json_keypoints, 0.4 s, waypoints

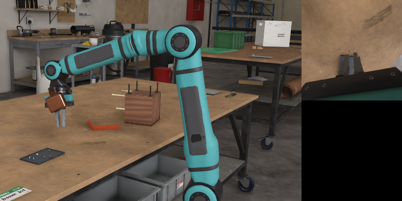R 643 174 98, -17 9 -98, -87 -48 11, 12. Base. Camera -501 1337 555, 51 -83 -21, -85 -53 3
{"arm": {"points": [663.0, 163.4, 215.7, 656.3, 181.5, 96.2, 628.7, 166.2, 99.6]}, "base": [0.0, 0.0, 0.000]}

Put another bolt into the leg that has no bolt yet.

{"arm": {"points": [680.1, 295.6, 154.4, 651.9, 358.0, 54.6, 626.7, 338.7, 54.7]}, "base": [0.0, 0.2, 0.000]}
